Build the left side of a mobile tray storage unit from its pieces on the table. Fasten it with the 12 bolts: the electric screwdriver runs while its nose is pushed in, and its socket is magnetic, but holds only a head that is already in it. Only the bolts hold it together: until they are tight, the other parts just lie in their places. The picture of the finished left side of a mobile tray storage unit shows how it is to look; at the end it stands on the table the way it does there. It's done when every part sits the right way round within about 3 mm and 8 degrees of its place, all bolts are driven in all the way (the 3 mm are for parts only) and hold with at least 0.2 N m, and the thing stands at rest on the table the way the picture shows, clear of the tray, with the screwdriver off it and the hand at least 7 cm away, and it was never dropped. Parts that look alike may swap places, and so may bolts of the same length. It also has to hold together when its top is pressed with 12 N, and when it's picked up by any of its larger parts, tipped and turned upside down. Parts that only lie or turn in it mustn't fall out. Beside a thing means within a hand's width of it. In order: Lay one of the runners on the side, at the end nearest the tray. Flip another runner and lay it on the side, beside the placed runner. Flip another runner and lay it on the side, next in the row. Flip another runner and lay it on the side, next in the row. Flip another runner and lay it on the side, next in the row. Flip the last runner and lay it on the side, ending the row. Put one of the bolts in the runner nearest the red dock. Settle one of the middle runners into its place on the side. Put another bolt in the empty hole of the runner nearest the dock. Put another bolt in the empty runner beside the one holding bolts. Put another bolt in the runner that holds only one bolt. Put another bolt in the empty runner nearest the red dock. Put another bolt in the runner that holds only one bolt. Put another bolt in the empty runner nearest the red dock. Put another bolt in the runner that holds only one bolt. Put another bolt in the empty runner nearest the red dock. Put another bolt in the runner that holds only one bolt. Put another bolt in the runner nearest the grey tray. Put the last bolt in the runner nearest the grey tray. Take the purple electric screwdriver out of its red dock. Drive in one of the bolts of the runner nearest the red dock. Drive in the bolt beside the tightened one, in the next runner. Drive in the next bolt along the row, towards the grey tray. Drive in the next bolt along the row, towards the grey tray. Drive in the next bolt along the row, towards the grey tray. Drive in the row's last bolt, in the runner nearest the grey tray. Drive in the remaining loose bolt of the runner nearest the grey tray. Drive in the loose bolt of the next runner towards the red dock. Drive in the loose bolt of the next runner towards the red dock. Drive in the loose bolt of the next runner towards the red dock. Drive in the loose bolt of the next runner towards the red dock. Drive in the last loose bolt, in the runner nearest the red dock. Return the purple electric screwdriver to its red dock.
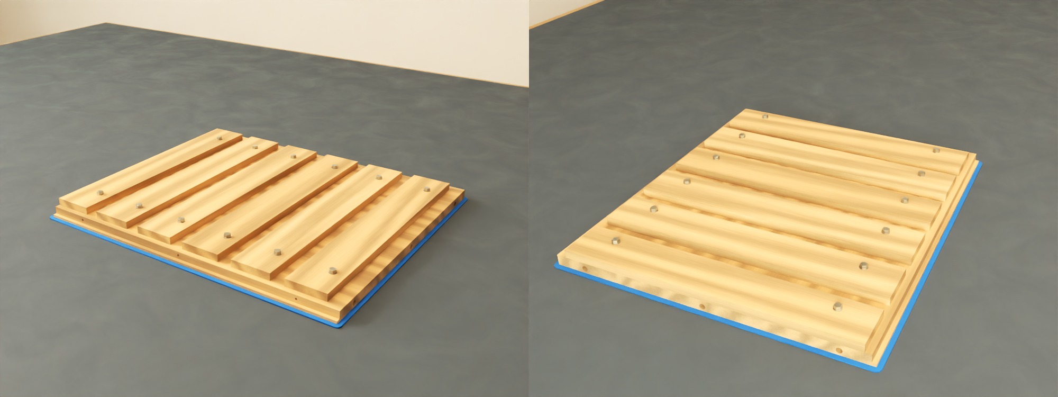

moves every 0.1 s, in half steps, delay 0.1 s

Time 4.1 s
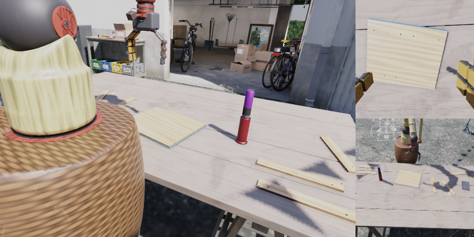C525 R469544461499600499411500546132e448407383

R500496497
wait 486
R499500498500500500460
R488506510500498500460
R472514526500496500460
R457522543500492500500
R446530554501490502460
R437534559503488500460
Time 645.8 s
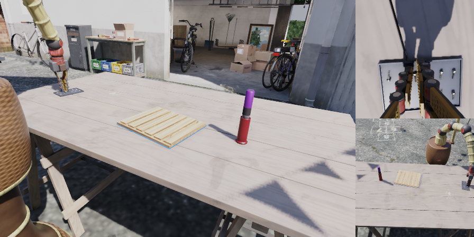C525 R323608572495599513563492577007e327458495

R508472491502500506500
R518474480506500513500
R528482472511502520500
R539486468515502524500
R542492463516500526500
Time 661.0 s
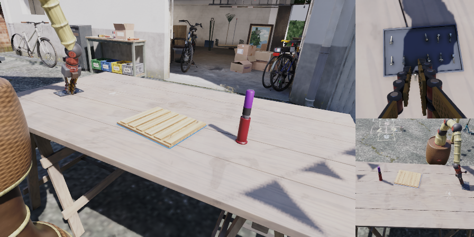C525 R338606558465588531565499576012e349456482

R493496501475496469500
R494496502473494467500
R494496502472494466500
R495496504471496462500
R497498503474496462500
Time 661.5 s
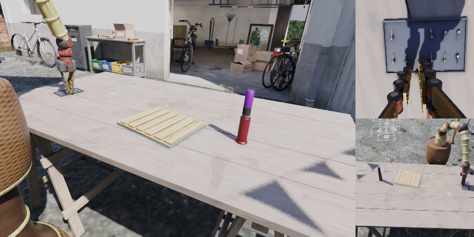C525 R336606559490599507562501579012e338453491

R497496503478496467500
R500496500483496476500
hold
R503496497499500496500
hold
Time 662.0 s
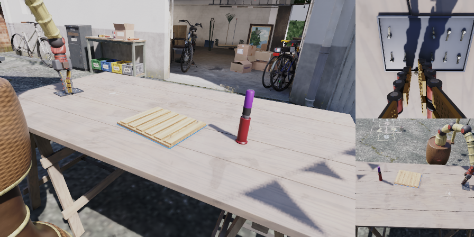C525 R336606560511599492560500580012e328458496

hold
hold
hold
hold
hold
R500496497
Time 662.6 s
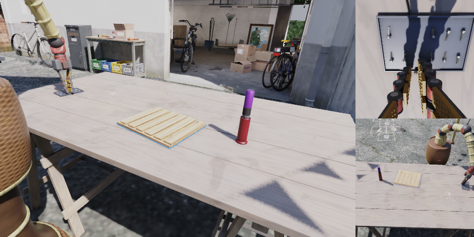C525 R336606560511599492560500580012e327458496

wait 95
R502500499
R502502499
R502502499
R500500497
R500502497
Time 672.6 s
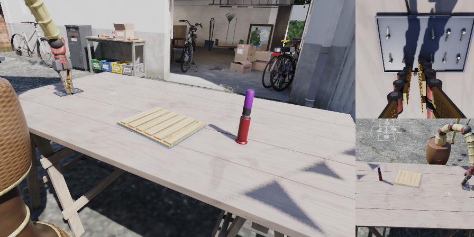C525 R336607560511599492560500580012e327459496

R500502497
R500502500
R501502502
hold
hold
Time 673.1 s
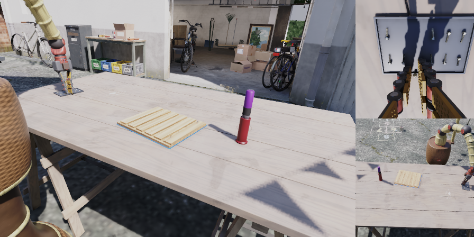C525 R336608561511599492560500580012e327460497

hold
hold
hold
hold
hold
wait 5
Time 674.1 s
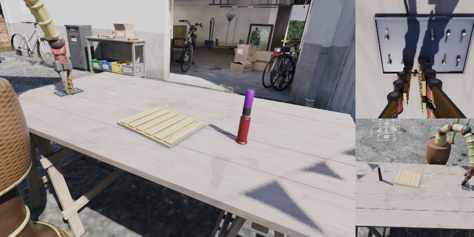C525 R336608561511599492560500580012e327460497

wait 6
R502502496500500500497
hold
hold
hold
hold
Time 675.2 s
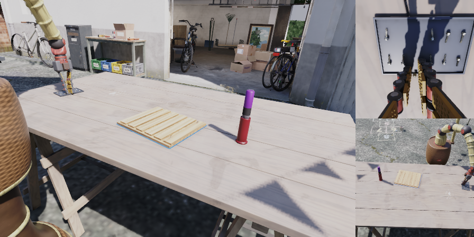C525 R336608561511599492560500580012e327460497

hold
R501500494500500500493
hold
hold
hold
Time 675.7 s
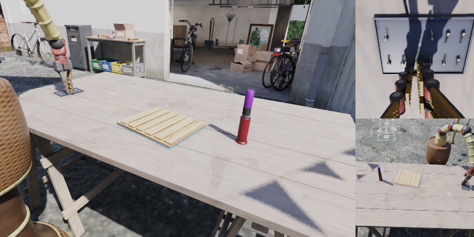C525 R336608561511599492560500580006e327460497

hold
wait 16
R501490494
R502476493
R514458489
R527448483
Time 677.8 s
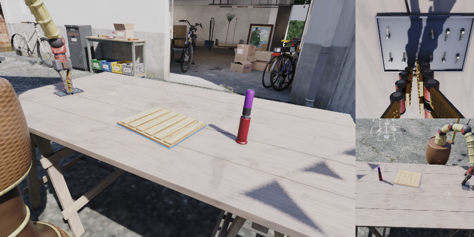C525 R336606561511599492560500580006e327459496

R547442472501502502500
R564444461501502502500
R581454454504506505500
R593470450508510506500
R596482447509512508500
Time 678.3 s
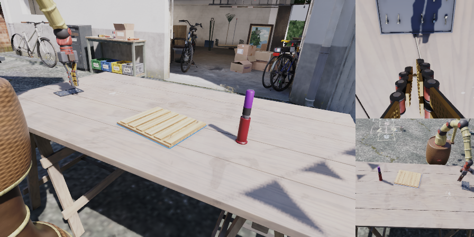C525 R352593552508600495562499578006e336446488

R592490448509512508500
R589492451512514508500
R587492452512516508500
R589492451514514507500
R589492451514514507500
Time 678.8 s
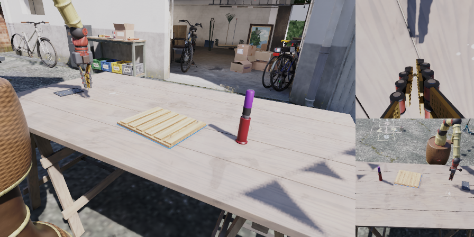C525 R376591539500600505572496569006e353438477

R588496446514514507500
R586496448512514505500
R589494448512516505500
R591494447514516507500
R593494447515516506500
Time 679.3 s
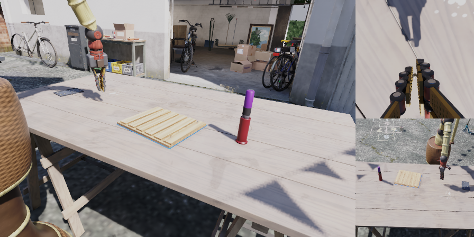C525 R400590525495598518581494558006e369435465

R593498447514514504500
R593500447514514504500
R593500450514516504500
R593500450515516503500
R592500451515516503500
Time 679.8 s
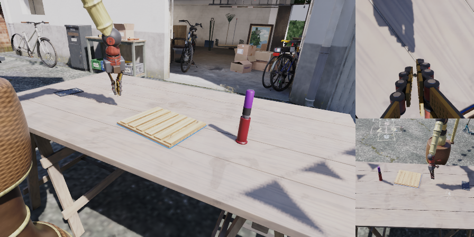C525 R425590512493595532589491545006e385437452

R588500449515516503500
R588500449515516503500
R588498449515516503500
R590496449514516501500
R592494451516516500500
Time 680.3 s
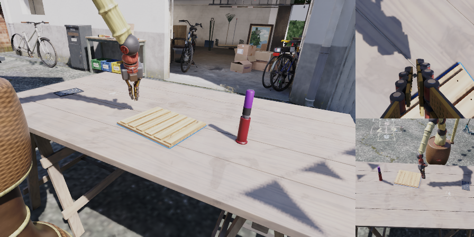C525 R450591499495589546595489531006e398443439

R590494449516516500500
R588494449516518500500
R585494449516518500500
R586496448516516500500
R589500445514516499500
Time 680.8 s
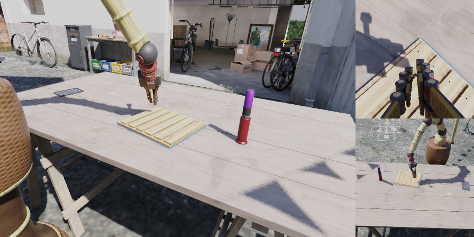C525 R472590487501582557598488516006e409451426

R582508451513514500500
R566514461509510498500
R553518470506506498500
R547520475503504497500
R539520478
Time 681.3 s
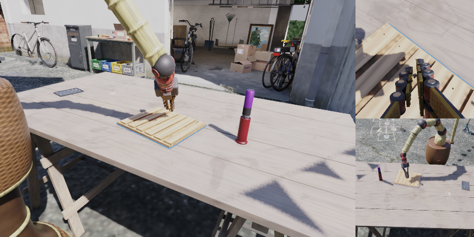C525 R493594474507576565599487505006e419462417

R527516483
R513508487
hold
hold
hold
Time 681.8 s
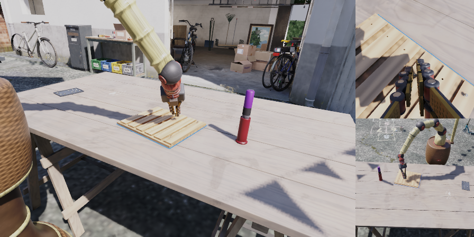C525 R499598471508576565599486504006e423468414

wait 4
R497496500
hold
hold
hold
R497496500501500502500
hold
hold
